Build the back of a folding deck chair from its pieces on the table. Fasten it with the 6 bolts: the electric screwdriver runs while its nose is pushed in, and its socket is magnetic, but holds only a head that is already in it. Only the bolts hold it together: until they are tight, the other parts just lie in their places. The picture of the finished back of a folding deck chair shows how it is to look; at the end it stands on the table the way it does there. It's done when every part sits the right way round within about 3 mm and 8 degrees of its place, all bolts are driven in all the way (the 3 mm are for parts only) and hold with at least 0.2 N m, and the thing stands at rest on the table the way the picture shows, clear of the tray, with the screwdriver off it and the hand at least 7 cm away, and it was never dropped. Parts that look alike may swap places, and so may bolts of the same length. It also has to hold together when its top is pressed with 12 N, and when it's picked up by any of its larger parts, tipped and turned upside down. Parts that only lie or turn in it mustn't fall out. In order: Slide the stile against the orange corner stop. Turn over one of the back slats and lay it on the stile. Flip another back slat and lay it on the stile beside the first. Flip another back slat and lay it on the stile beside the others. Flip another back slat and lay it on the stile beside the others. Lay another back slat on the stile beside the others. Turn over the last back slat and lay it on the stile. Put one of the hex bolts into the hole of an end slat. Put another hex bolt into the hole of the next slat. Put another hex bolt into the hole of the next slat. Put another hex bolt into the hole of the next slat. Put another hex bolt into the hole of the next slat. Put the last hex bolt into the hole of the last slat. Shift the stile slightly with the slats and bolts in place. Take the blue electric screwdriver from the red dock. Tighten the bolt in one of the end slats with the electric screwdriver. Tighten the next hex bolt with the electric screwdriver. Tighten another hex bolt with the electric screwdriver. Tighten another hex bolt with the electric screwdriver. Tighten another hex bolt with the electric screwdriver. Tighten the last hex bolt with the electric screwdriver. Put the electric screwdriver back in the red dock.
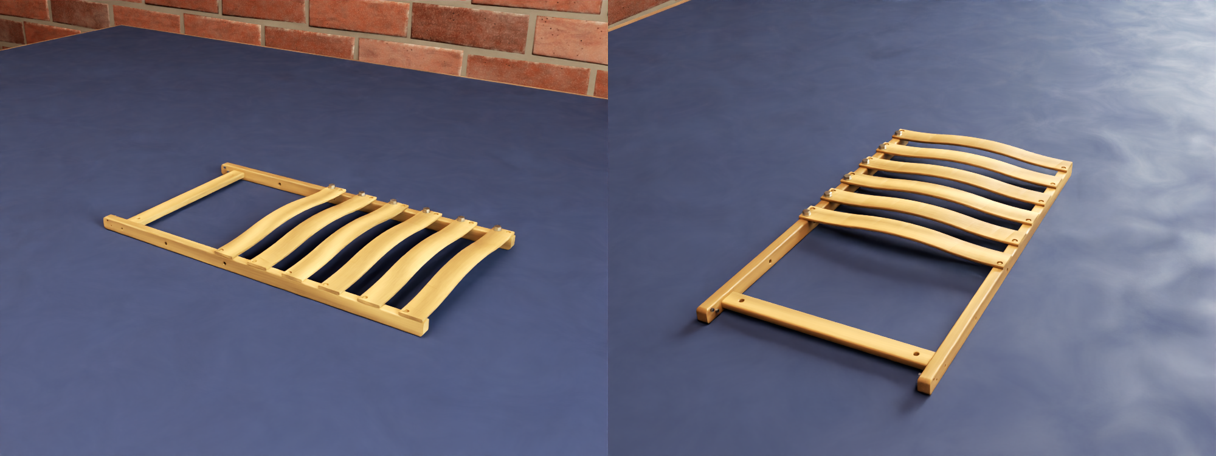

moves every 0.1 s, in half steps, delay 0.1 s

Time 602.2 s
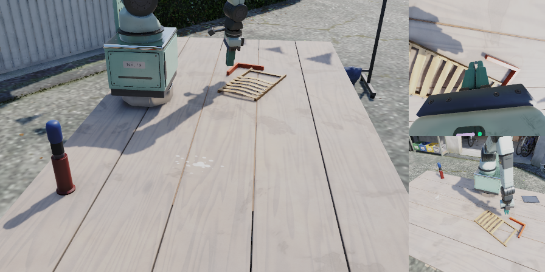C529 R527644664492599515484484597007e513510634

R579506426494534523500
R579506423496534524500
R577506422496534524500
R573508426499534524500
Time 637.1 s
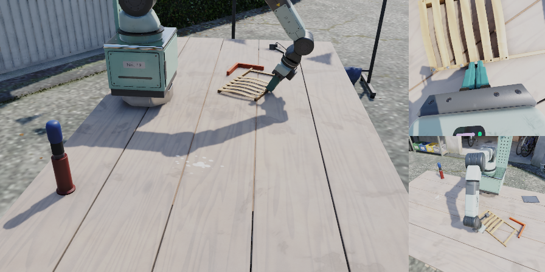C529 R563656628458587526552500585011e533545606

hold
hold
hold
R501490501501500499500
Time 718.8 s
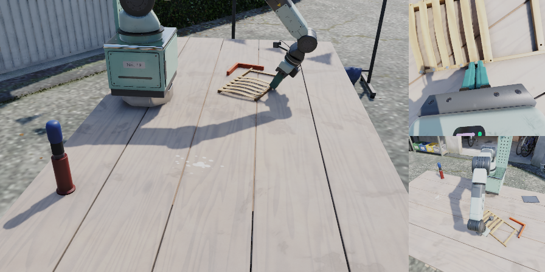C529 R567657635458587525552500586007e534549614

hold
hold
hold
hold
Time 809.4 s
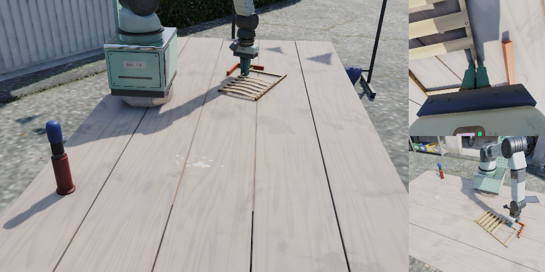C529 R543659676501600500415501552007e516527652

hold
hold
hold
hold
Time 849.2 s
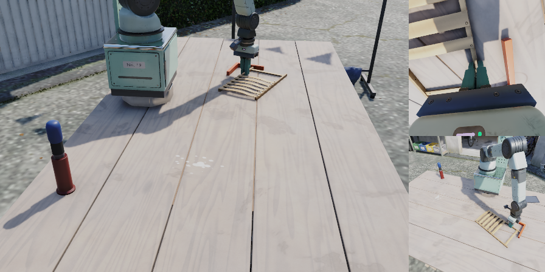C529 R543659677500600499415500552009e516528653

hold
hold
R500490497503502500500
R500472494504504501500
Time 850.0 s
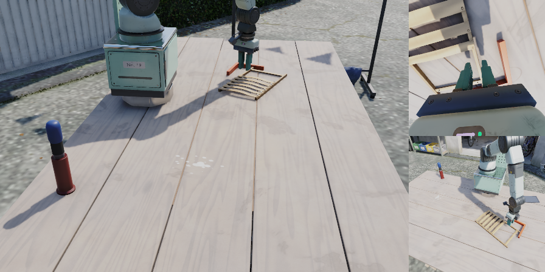C529 R542651672498600505419496559023e515519645

R457462412517534511534
R456468411516534513500
R453472408513532513500
R449474407513532513500
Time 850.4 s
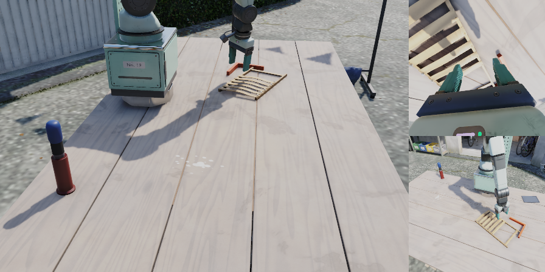C529 R533643655494598517436483575070e516510621

R449476410511532514500
R452478410511532514500
R449478410509532514500
R442478405507532516500
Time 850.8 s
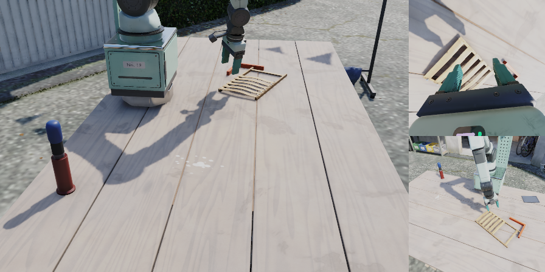C529 R523638636491596527457471586070e512505596

R442478411507532516500
R443478407507532516500
R442480405504532516500
R440482404501532516500
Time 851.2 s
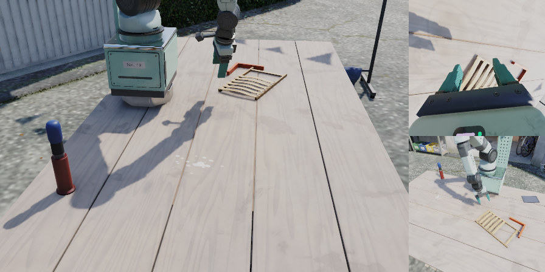C529 R511633616488593535482463591070e500502573

R440480404501532516500
R442478405500532517500
R443480410499530516500
R442484408499532516500
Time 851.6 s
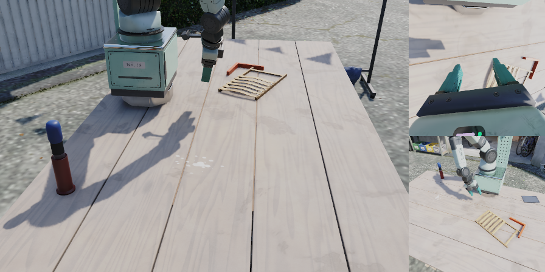C529 R498629596487591539507461592070e483498561

R440484407497532517500
R439480403496532516500
R437478404493530516500
R436476406493530516500
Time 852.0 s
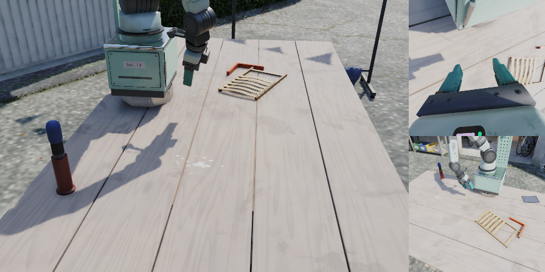C529 R486625577486590541533465588070e470494558

R439478408492530514500
R440480410492532514500
R440482410492532514500
R436482408490532513500
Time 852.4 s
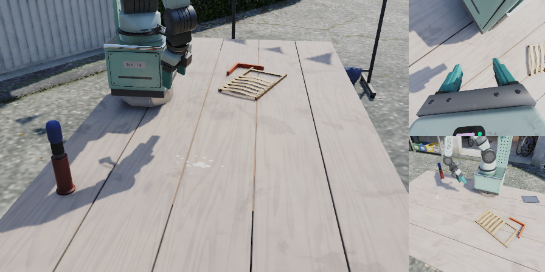C529 R473620557487591540555474579070e461491558

R435482407487532513500
R432482407487532513500
R432482407487532510500
R430482408486534509500
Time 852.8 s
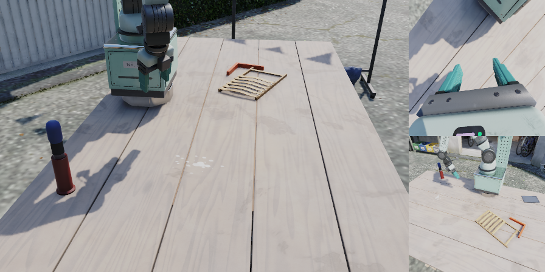C529 R459616538487592536574485565070e456491556

R436482411486532509500
R435482407484534507500
R436482408484532507500
R435480407483532506500
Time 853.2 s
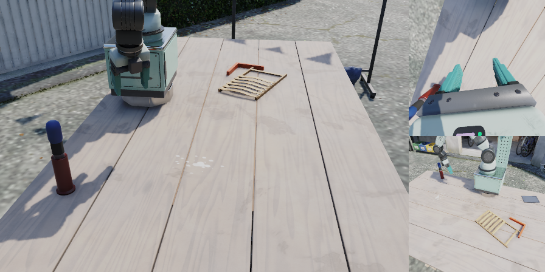C529 R445612519490595529589495546070e451493553

R437482407482534504500
R440484404483534503500e467522473
R443488407484534501500
R437486407482534501500
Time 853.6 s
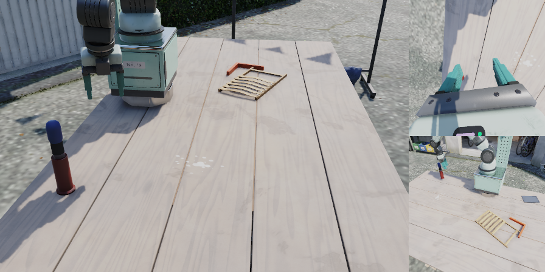C529 R432608499493598520597502523070e445497548

R435486407480534500500
R436488406482536499500
R443492413483534497500
R453498425486530497500
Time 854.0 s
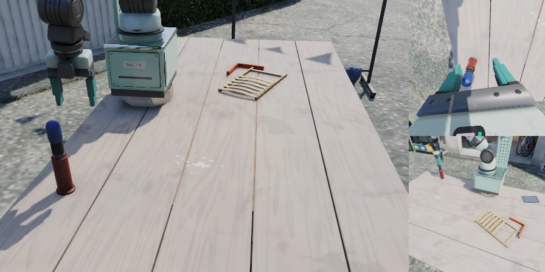C529 R419605479497600509600503497070e438504541

R462504445489524497500
R473510465492518497500
R487510482494510500500
R496506493497504500500
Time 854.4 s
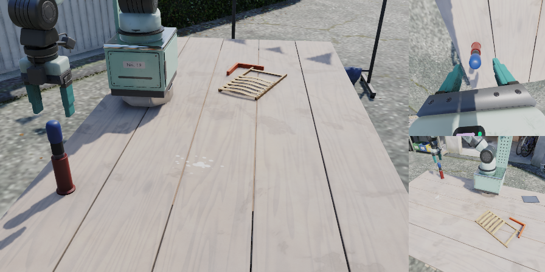C529 R411606467500600501598500479070e433511536

hold
hold
hold
hold
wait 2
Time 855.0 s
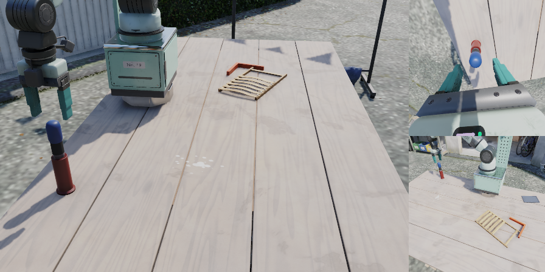C529 R410606466500600500597500477070e433512536

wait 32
R500500500500500500484
R499514501
R494538503
R493556504
R496564504
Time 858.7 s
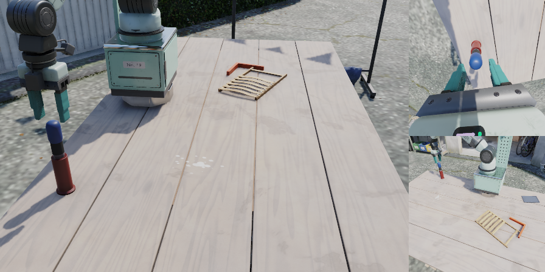C529 R410610466500600500597500478054e433513535

R500564503
R500560503
R499548501
R500534500
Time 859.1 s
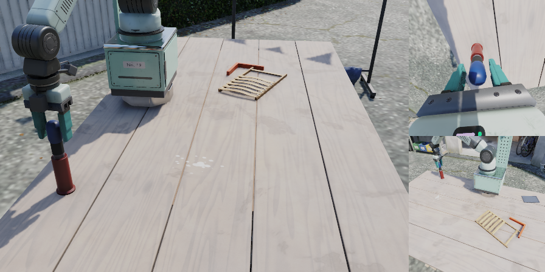C529 R409623467500600500597500477054e432519531

R501520499
R501508499
hold
R500500500500500500460
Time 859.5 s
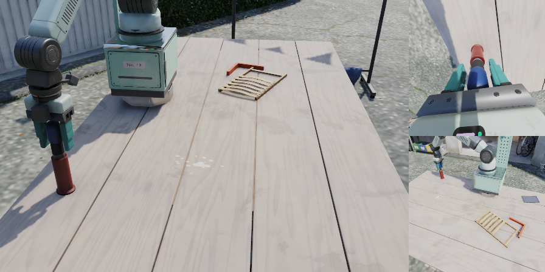C529 R409628467500600500597500477054e431522529

R500500500500500500460
R500500500500500500460
R500500500500500500460
R500500500500500500465
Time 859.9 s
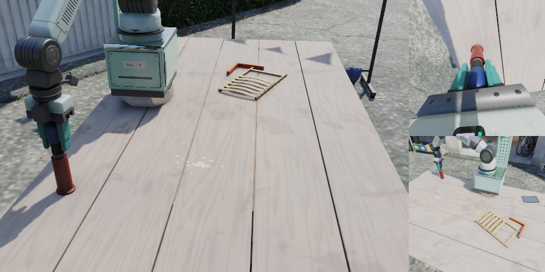C529 R409628467500600500597500477035e431522529

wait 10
R499496501
R499484499
R499466499
R499442496
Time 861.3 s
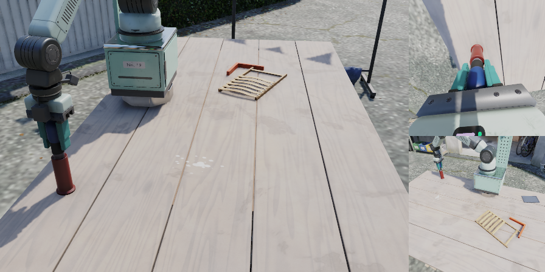C529 R409627467500600500597500477035e431521530

R497428497
R497422497
R499424496
R500434497
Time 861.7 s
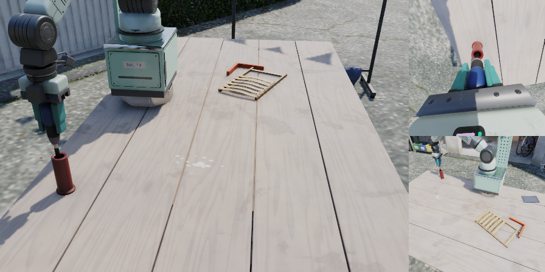C529 R409614466500600500597500478035e432515533

R501450501
R501464501
R500474500
R500486500
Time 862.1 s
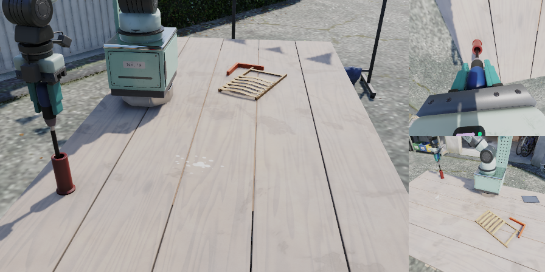C529 R409603466500600500597500477035e433510536

hold
hold
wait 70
R501498501
R509488506501494499500
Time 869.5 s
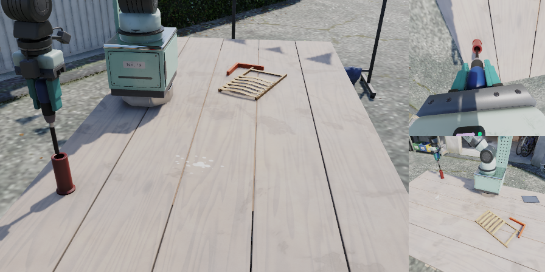C529 R409601466500600500597500477035e433510537

R520474514504488496500
R538472532506478494500
R558480552506470491500
R570488569506464491500
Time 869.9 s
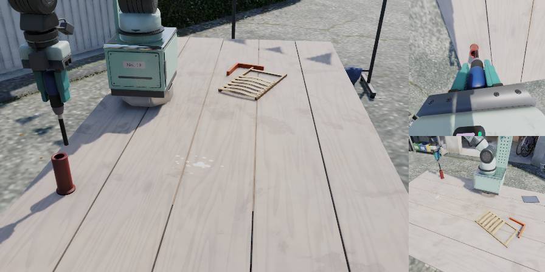C529 R415597471503600503599497489035e434506540

R571492579507464490500
R571498579504462490500
R572504575503464489500
R575508575501462490500
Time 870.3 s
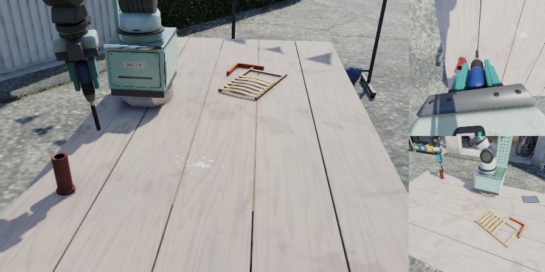C529 R430597487509599507598490516035e437496549

R575508575501462490500
R578508580500462492500
R578508580500462492500
R580508582500462492500
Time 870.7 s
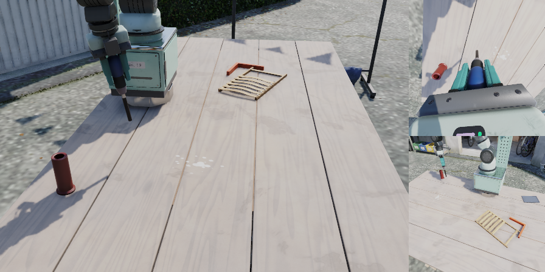C529 R446599503513599511590484542035e441489558

R580508579499462490500e509478537
R578508580497464492500
R577510582497464492500
R577510579497462492500
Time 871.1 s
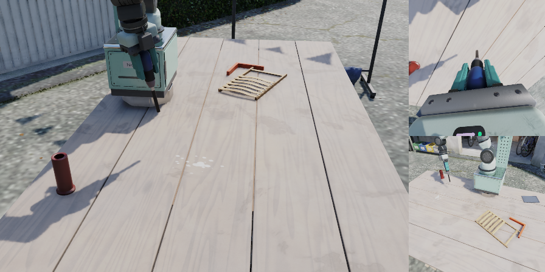C529 R462601521515598513574480564035e443484566

R575510577497462492500
R575508577496462493500
R577508576494462492500
R578512575493462493500
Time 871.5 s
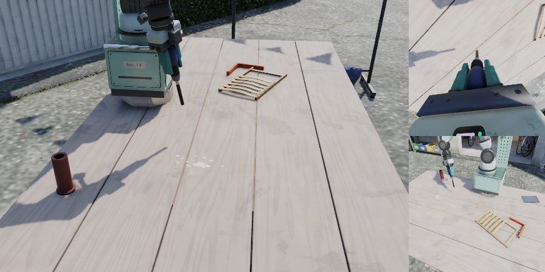C529 R478603537517598514552479583035e448481572

R577514573494464494500
R578512577494462494500
R577506579493462493500
R575502577493464493500
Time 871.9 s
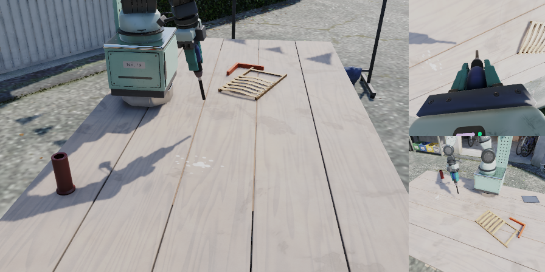C529 R495606553517598514526482595035e453480575

R577504579493462496500
R575506577493462496500
R571510579493464496500
R572510580492464497500
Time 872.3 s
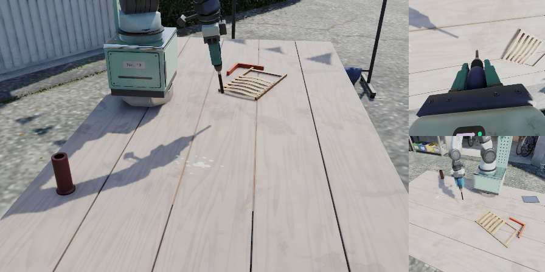C529 R510608570516598513499487599035e461480579

R578510580490462499500
R580512579490462499500
R580516579490464499500
R577518582489462500500
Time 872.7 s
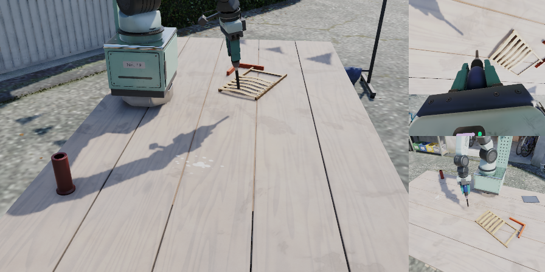C529 R526611586514598510472494596035e474482584

R572518580490462501500
R568518576489464503500
R567520572487466504500
R557520562489468506500
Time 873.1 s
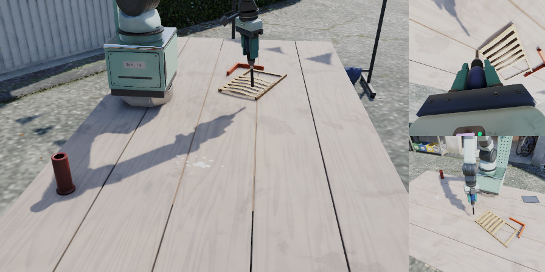C529 R541615603510599505447501585035e490487593

R543520542490476507500
R527522524492484506500
R513522510496492504500
R501514501499496501500
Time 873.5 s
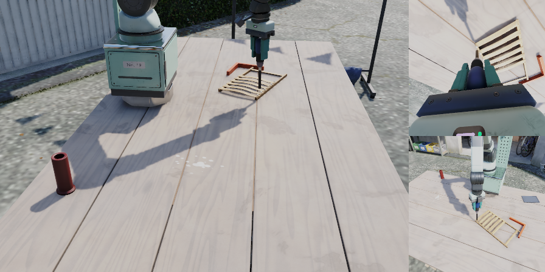C529 R549620611505600500435503576035e501493602

R500504500
hold
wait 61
R499500499
R491506494
